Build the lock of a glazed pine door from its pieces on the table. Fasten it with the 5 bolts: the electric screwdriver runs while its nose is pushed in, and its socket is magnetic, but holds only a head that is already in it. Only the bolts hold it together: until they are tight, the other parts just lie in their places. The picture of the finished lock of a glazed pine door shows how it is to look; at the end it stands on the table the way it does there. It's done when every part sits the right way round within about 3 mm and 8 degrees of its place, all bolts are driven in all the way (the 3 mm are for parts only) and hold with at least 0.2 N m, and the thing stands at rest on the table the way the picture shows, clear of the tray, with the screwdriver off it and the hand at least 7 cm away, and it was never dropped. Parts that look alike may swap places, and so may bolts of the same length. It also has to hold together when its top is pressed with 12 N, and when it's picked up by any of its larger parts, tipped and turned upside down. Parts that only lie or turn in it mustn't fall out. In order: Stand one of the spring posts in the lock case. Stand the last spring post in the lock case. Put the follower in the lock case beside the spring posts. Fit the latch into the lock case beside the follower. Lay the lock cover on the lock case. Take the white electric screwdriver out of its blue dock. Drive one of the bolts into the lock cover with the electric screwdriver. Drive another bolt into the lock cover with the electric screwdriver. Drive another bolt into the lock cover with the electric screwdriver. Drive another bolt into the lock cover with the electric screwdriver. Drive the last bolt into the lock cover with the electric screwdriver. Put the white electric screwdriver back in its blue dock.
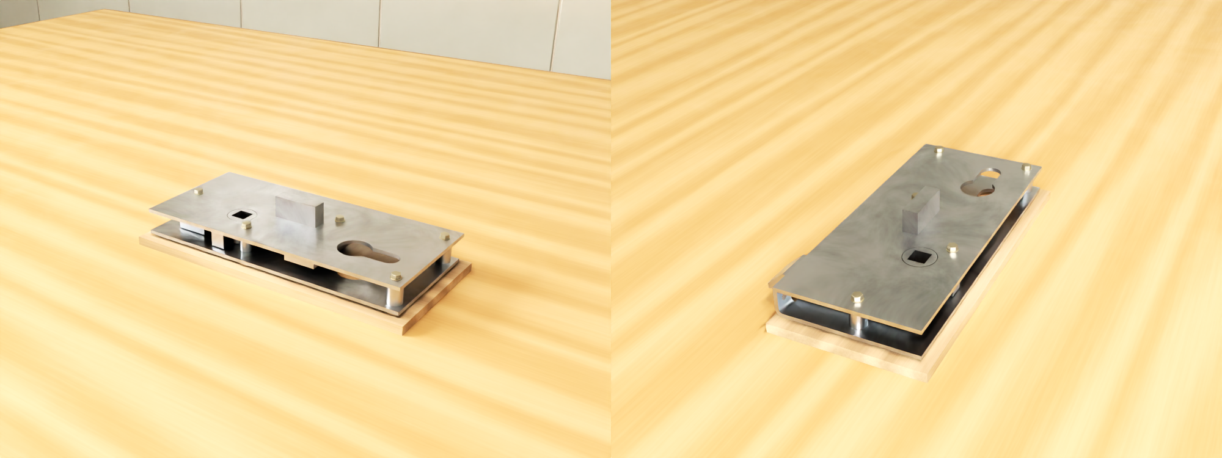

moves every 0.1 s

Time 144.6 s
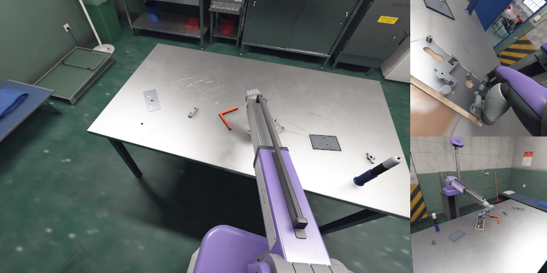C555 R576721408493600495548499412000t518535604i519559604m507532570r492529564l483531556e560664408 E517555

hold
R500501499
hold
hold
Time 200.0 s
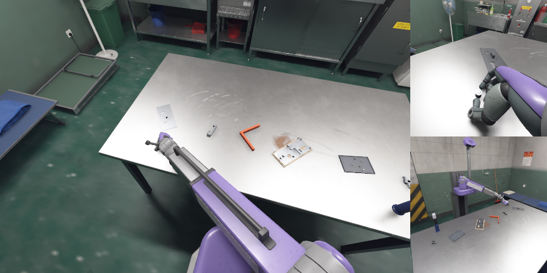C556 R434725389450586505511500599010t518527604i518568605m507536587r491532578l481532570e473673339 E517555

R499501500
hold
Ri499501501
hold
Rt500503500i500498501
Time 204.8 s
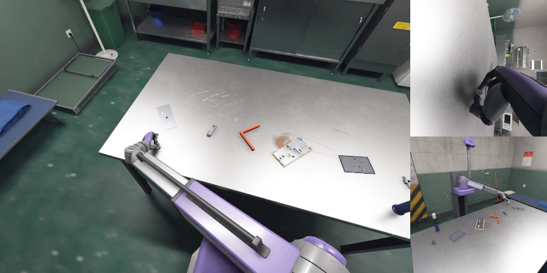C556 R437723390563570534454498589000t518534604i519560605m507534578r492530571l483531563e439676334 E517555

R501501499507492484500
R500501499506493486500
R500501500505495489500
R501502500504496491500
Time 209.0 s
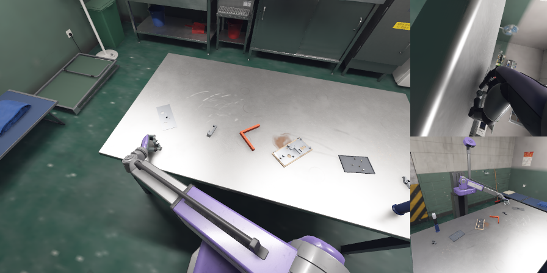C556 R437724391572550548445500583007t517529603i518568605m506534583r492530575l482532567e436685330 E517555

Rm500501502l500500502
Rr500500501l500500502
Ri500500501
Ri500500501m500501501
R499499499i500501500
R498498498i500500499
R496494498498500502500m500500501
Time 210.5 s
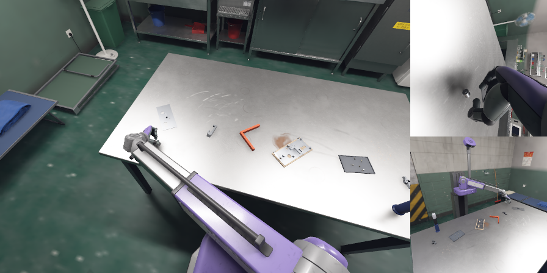C556 R436717392559577523449514585010t518527604i518568606m507536586r492532578l482532570e440666341 E517555

R504493503485501515500
R502493502485501516500
R502494502486501516500
R501494502487500516500
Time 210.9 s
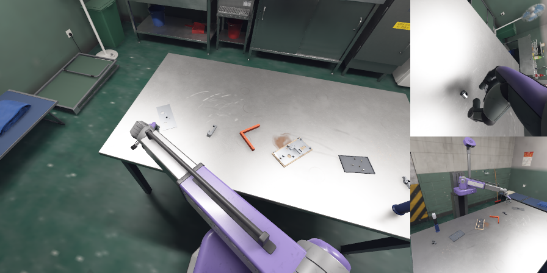C556 R436715393543590507447519582010t518527604i518568606m507536586r492532578l482532570e448657349 E517555

R502495501488500517500
R502496500488500518500
R501496500489500518500
R501497500489500519500
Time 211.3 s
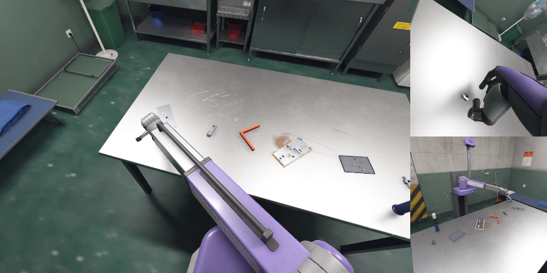C556 R435714392522597493442519579010t518527604i518568606m507536586r492532578l482532570e457654355 E517555

R502498500490500519500
R504499500491501519500
R505500501492501520500
R506501501492502520500
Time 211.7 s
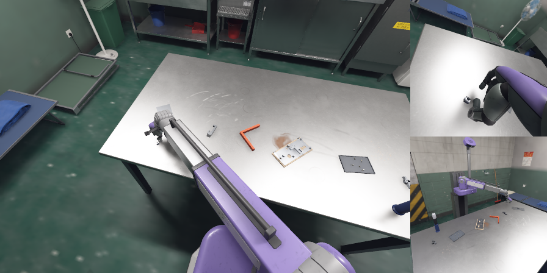C556 R435714392497598481438513578010t518527604i518568606m507536586r492532578l482532570e468655361 E517555

R508502501492503520500
R510504501493504520500
R512504502494505519500
R512505502495506518500
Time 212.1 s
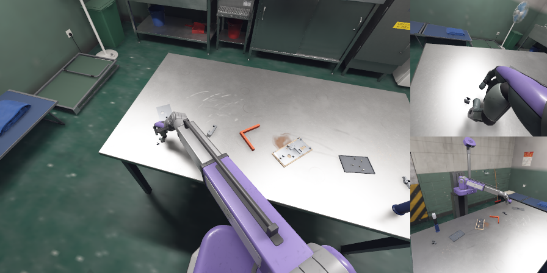C556 R437715393472592474440505580010t518527604i518568606m507536586r492532578l482532570e481660364 E517555

R513505501496505515500
R510505500497504511500
R507504500498503507500
R504502499
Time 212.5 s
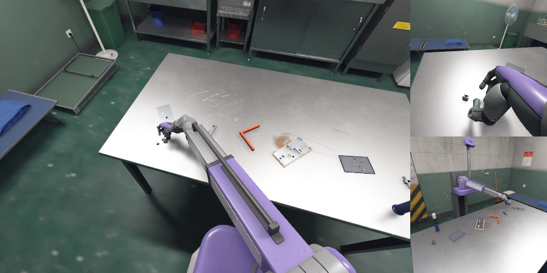C556 R440717393459587472444500583010t518527604i518568606m507536586r492532578l482532570e489666364 E517555

hold
R501499499
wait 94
R500499499
R499501499
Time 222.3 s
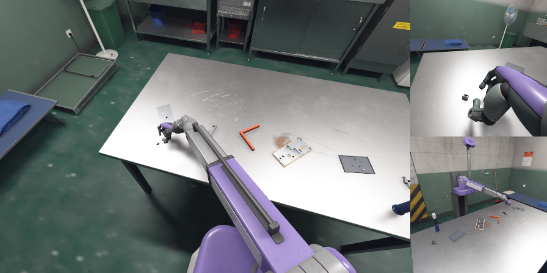C556 R440717393458586472444500583010t518527604i518568606m507536586r492532578l482532570e489667364 E517555

R497503497500499501500
R494507495
R493509493500498500500
R493511492500498500500
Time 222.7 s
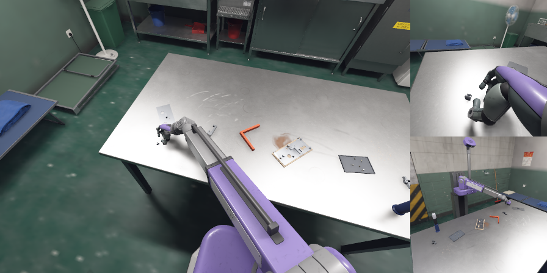C556 R438719392458586471443500582010t518527604i518568606m507536586r492532578l482532570e488669363 E517555

R493510492500498500500
R493509493500498500500
R494507494
R496506495
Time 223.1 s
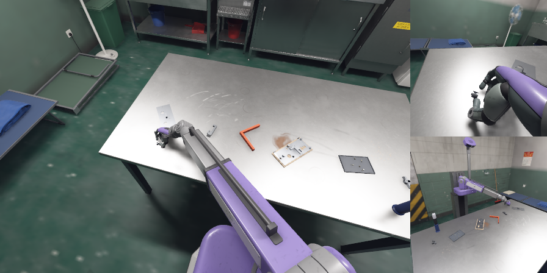C556 R435723389459586470441500581010t518527604i518568606m507536586r492532578l482532570e486673362 E517555

R498505497
R499504498
R499502499
hold
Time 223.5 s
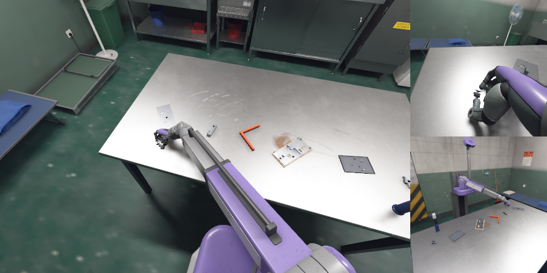C556 R434725389459586470441500581010t518527604i518568605m507536586r492532578l482532570e485674362 E517555

Rt500501500
Rt500504500i500496500
Rt500505500
Ri500495500
Rt500503500i501495500
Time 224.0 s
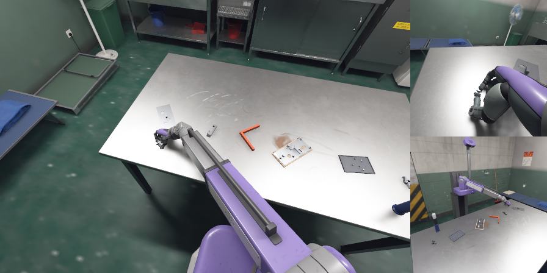C556 R434725388459586470441500581004t518531604i518564605m507536586r492532578l482532570e485674362 E517555

Ri501495499
Rt500502500i501495499
Ri500499500
Rt500500499i500498499m500500499r500499498l501500499
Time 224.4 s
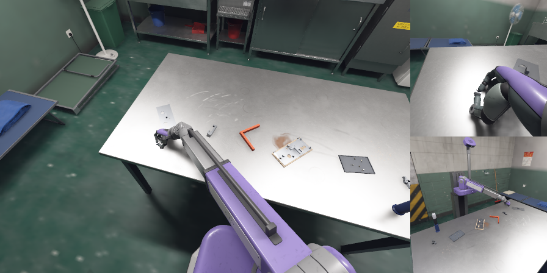C556 R434725388459586470441500581000t518533604i519560605m507536586r492532578l482532570e485674362 E517555

Rm500499497r500499496l501499497
Rt500502499i501496498m500498496l501499496
Rm500498496r500499496l501499496
Rm500499496r500499496l501500497
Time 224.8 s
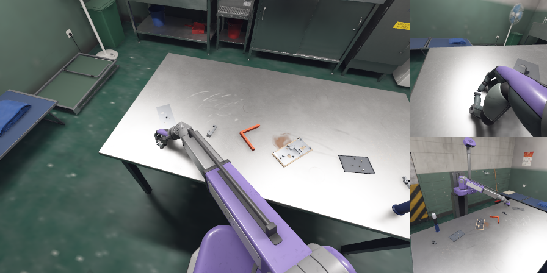C556 R434725388459586470441500581000t518534604i519559604m507534583r492531575l482531566e485674362 E517555

Ri500497499r500499496
Rm500500497r500499496
Rl501500499
hold
